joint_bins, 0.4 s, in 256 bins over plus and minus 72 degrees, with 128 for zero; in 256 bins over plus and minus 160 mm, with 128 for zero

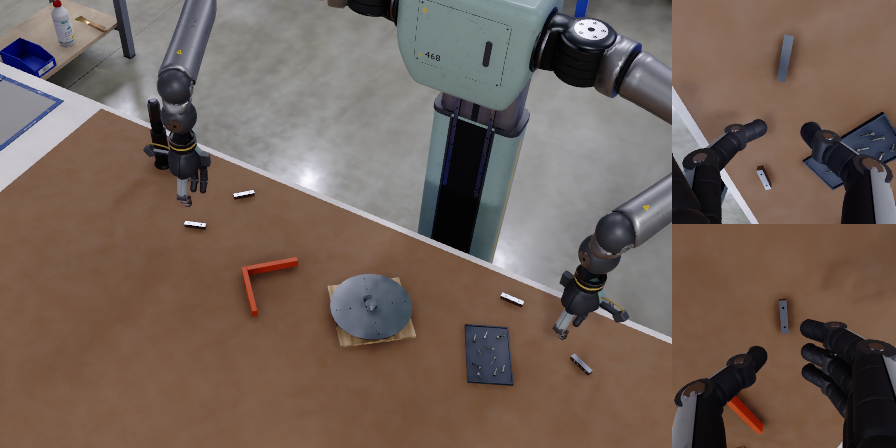R joints 100 70 -125 94 -64 2 -88, 462 -489 116, 0 0 -100, -94 -35 0, 30, tips 0 -24 145, 23 23 146, 0 23 146, -23 23 146. L joints 87 79 -115 118 -65 -13 -73, 361 410 92, 0 0 -100, 94 -33 0, 29, tips 0 24 145, 23 -103 129, 0 -23 146, -23 -102 129. Torso joints 786. Base. Camera 1501 451 1477, -60 -32 -73, -49 87 2

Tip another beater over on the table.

126 129 131 128 127 127 127 60 128 128 128 128 128 128 128 128 128 128 128 128 127 126 125 111 134 134 104 60 128 128 128 128 128 128 128 128 128 128 128 128 127 128 128 128
